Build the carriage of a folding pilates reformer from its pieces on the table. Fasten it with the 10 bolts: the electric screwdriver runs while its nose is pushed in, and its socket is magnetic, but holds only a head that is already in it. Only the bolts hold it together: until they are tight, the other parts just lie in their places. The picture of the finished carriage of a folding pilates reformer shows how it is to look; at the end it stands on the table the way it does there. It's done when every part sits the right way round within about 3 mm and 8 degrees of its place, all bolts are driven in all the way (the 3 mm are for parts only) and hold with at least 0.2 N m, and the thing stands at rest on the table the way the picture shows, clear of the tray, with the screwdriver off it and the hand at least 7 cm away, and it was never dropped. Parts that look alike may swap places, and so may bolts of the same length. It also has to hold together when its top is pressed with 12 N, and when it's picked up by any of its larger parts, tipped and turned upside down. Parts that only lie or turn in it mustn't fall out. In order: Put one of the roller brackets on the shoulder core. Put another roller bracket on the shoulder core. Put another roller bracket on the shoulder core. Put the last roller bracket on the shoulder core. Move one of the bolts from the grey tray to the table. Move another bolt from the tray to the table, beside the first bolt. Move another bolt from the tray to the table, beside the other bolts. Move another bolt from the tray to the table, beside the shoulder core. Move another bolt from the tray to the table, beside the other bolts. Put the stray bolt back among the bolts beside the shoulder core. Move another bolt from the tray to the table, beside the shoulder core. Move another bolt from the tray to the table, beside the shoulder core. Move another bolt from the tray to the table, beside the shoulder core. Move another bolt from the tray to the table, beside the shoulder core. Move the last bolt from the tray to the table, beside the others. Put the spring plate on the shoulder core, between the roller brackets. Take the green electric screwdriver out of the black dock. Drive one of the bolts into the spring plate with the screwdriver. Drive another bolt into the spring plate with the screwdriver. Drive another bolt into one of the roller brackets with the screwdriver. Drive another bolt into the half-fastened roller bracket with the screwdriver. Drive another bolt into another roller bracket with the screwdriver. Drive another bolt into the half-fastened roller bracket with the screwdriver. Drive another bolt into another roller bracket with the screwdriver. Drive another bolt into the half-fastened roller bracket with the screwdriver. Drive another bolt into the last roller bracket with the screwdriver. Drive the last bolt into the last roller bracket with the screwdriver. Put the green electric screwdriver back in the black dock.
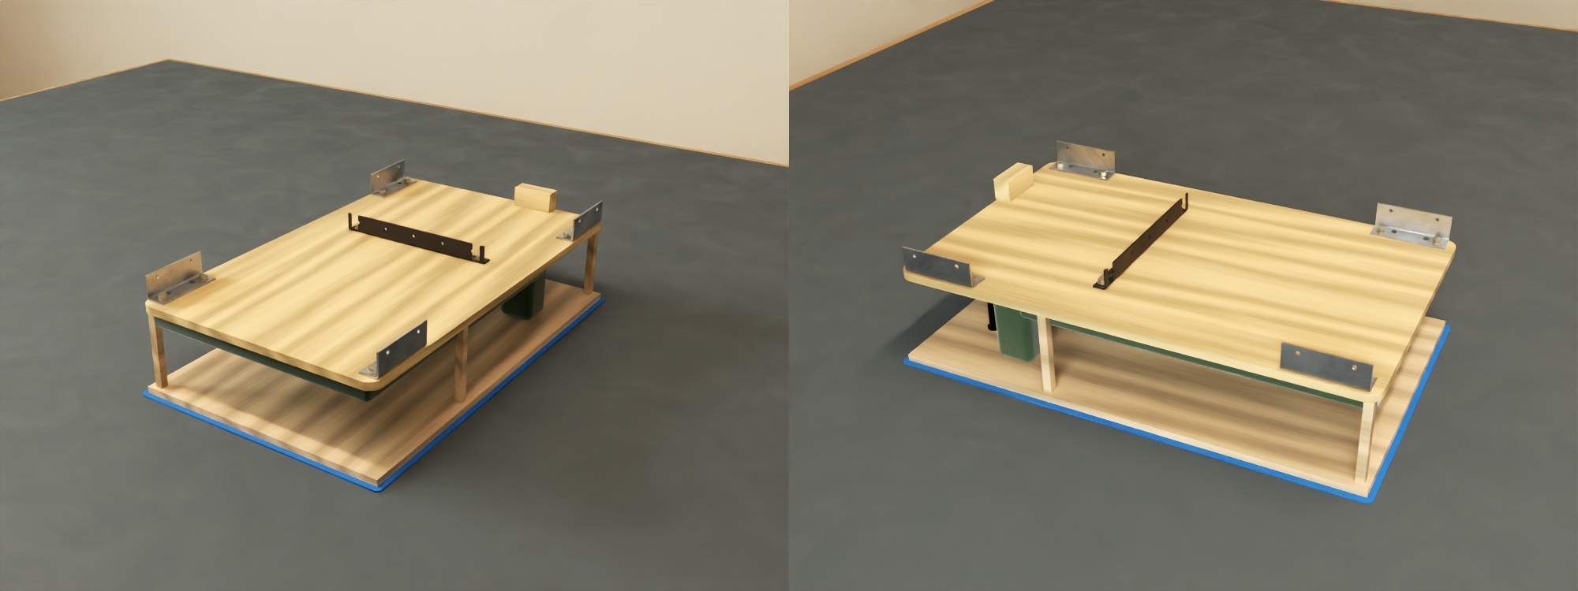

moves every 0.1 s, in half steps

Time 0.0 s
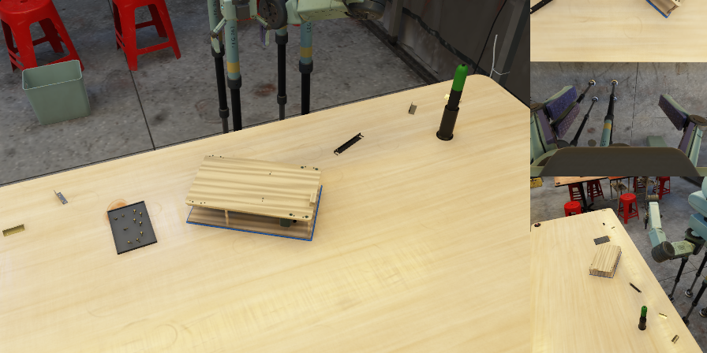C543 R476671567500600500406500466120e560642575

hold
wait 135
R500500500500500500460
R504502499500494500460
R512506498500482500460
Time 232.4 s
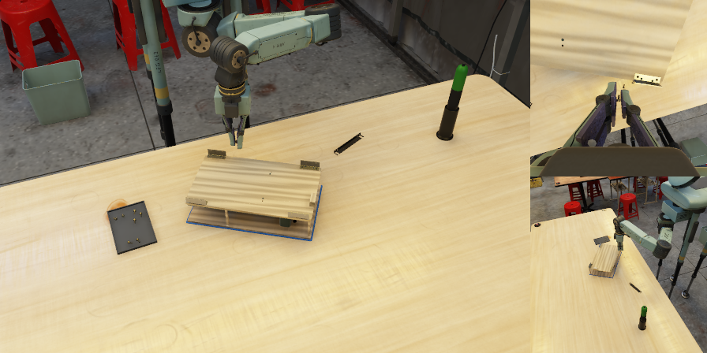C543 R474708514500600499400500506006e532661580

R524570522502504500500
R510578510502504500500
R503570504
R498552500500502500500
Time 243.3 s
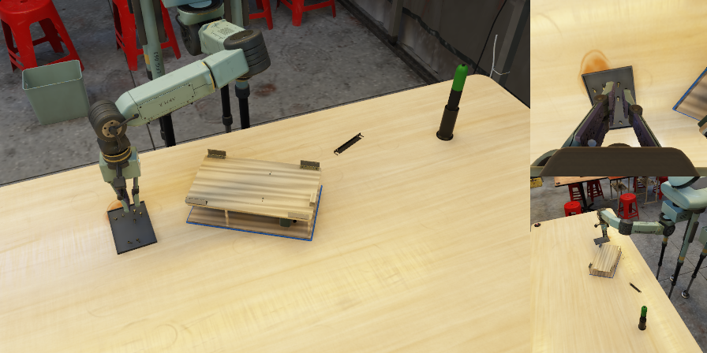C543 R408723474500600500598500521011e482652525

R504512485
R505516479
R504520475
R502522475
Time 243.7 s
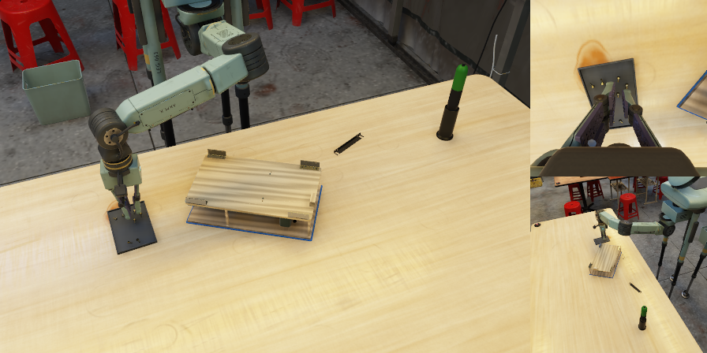C543 R409726470500600500598500521011e481654523

R503522479
R504520485
R503516493
R500512498
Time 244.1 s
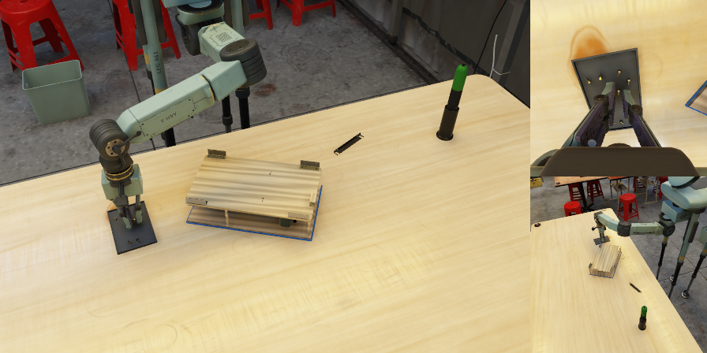C543 R410730466500600500598500521011e480657522

R500506500
R500504500
hold
R500502500500500500489
hold
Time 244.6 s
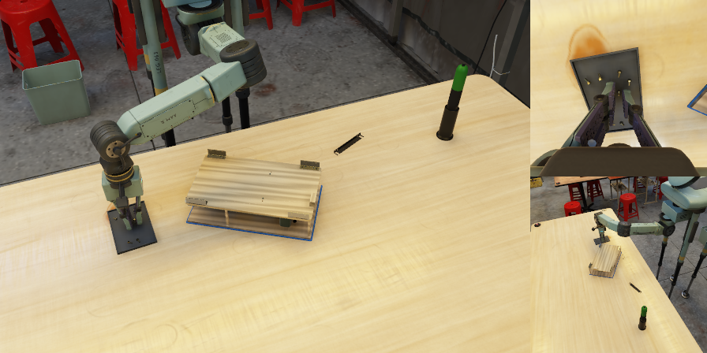C543 R409731466500600500598500521011e480657522

hold
hold
hold
hold
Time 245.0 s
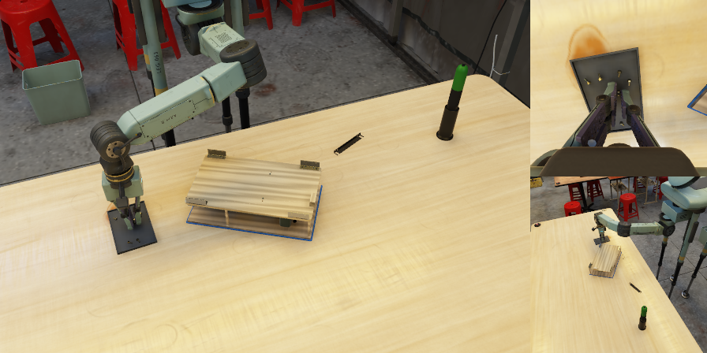C543 R409731466500600500598500521006e480657522

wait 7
R500496500
R502488500
R507472503
R514460508500502500500
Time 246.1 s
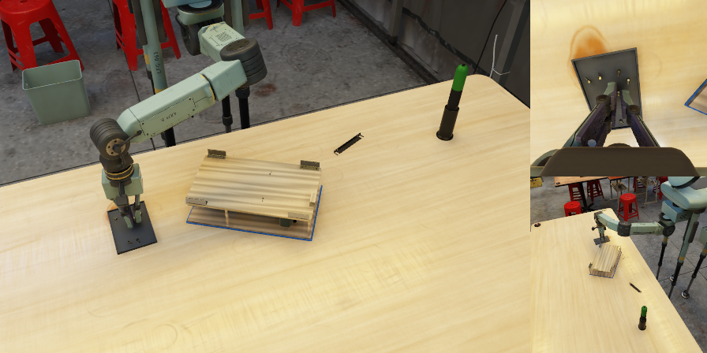C543 R410729466500600500598500521006e480656523

R527450516500506500500
R541442526502508500500
R559440539502510500500
R571440549502512500500e573484548
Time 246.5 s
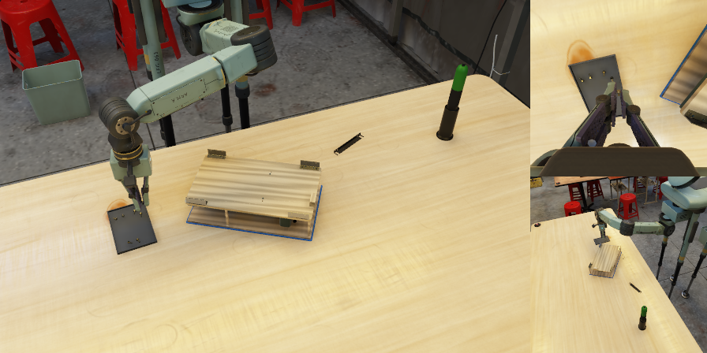C543 R418717472500600500599500516006e488649529

R580446555502512500500e582504553
R585450557502510500500
R585458559502510500500
R585466561502512500500
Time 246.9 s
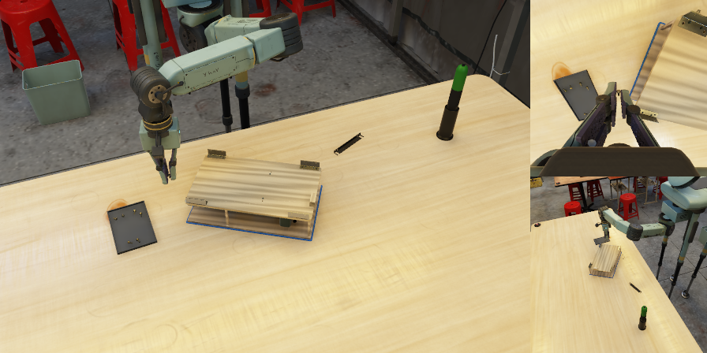C543 R435706483500600499600500508006e504648542

R587482560502512500500
R590492562502512500500e570510579
R592498564502512500500
R594500565502512500500
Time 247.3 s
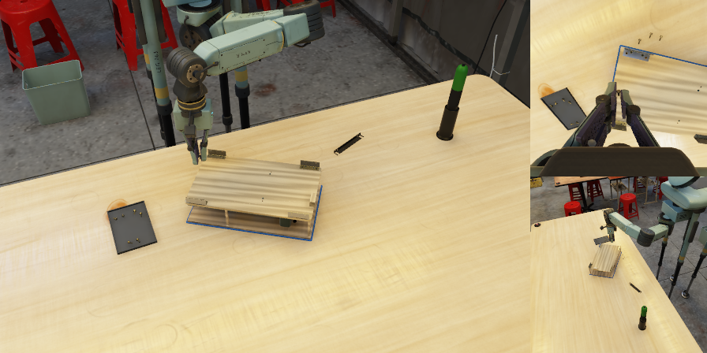C543 R453703496500600499600500499006e519649558

R598502565502512500500
R598502563502512500500
R589512556502512500500e536512595
R577524550502512500500
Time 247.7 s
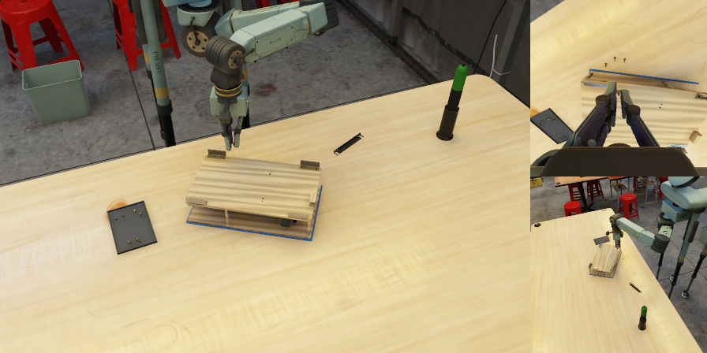C543 R473704509500600500600500490006e529652579

R555544535502510500500
R539564524502510500500
R516576511500510500500
R505578503500510500500
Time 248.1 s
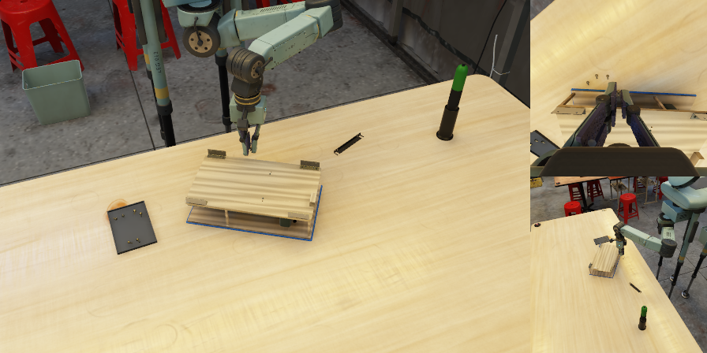C543 R481716514499600500599501483006e533659588

R498562500
R498540500500504500500
R498518500
hold
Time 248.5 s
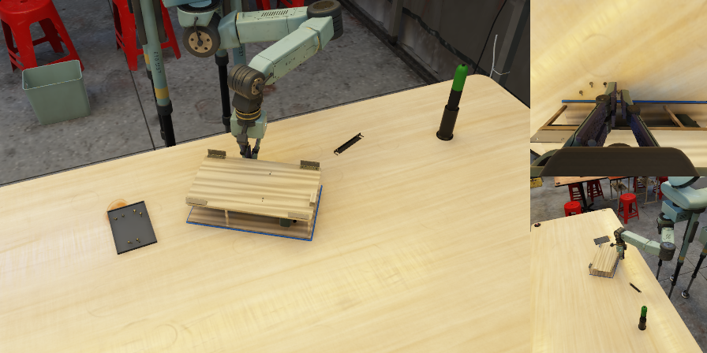C543 R481726514500600501598500479006e534664588

hold
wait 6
R500504500
R500510500
R500516500
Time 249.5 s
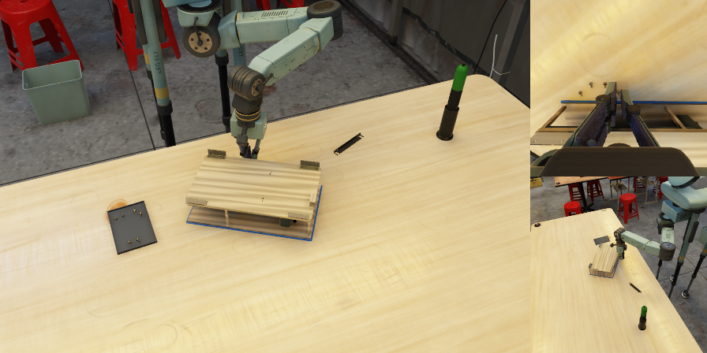C543 R481727514500600501598500479006e534664587

R500518500
R500520500
R502518498
R502514498
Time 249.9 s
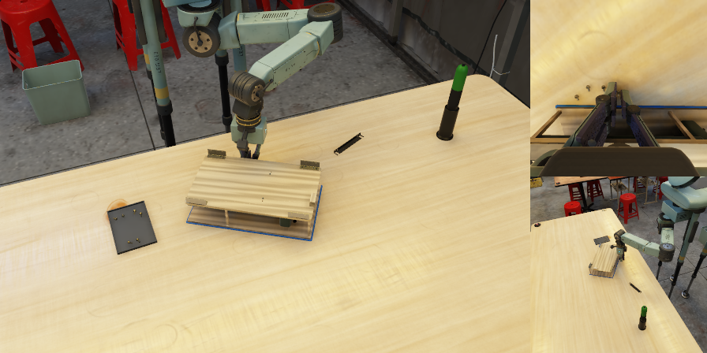C543 R481731514500600501598500479006e534666587

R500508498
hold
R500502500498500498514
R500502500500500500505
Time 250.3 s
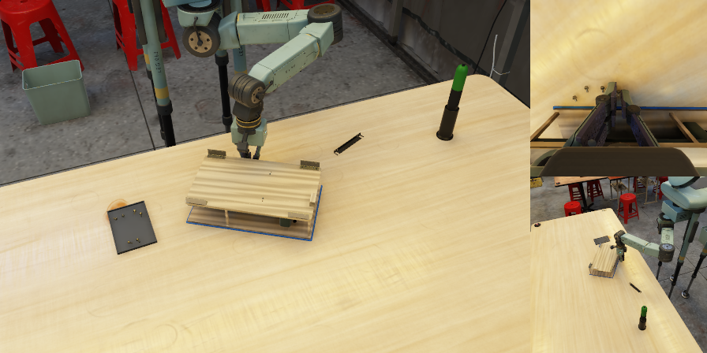C543 R481732514500600500598500479008e534666587

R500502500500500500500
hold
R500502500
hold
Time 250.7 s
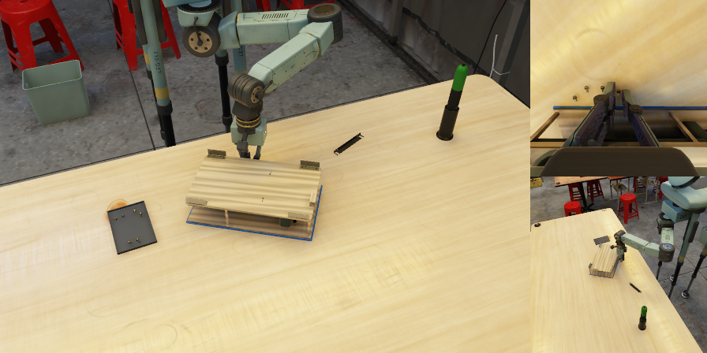C543 R481731514500600500598500479011e534666587

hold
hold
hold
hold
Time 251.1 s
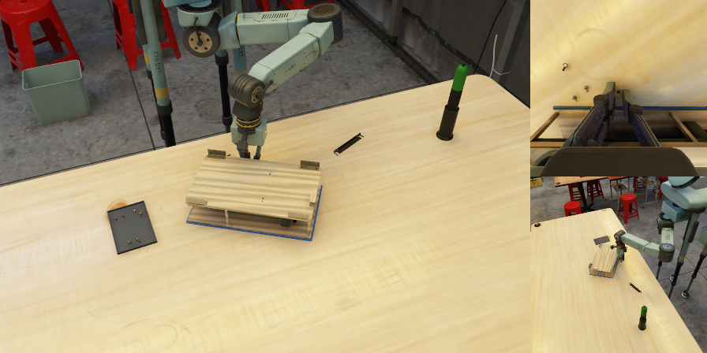C543 R481731514500600500598500479011e534666587

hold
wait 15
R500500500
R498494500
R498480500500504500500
